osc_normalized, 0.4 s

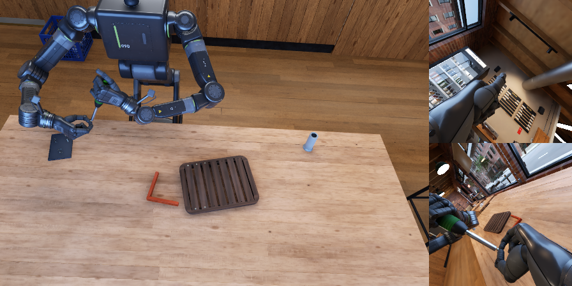R 441 -120 972, -57 78 -26, 82 56 -13, 0, tips 18 41 105, 19 54 107, 7 45 63, -10 43 56, -22 42 51. L 371 -68 1163, -74 -59 31, -65 53 -54, 0, tips 65 -95 79, 21 -37 71, 5 -33 68, -11 -28 62, -28 -39 73. Base. Camera 1212 330 1881, -61 3 -79, -2 100 6

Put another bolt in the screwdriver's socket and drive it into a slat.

[0.013, -0.036, -0.082, -0.010, 0.021, 0.021, 1.00, 0.000, 0.000, 0.000, 0.000, 0.000, 0.000, 0.000, 0.000, 0.000, 0.000, 0.000, 0.000, 0.000, 0.000, 0.000, 0.002, 0.000, -0.001, 0.000, 0.000, 0.000, 1.00, 0.000, 0.000, 0.000, 0.000, 0.000, 0.000, 0.000, 0.000, 0.000, 0.000, 0.000, 0.000, 0.000, 0.000, 0.000, 0.000, 0.000, 0.000]
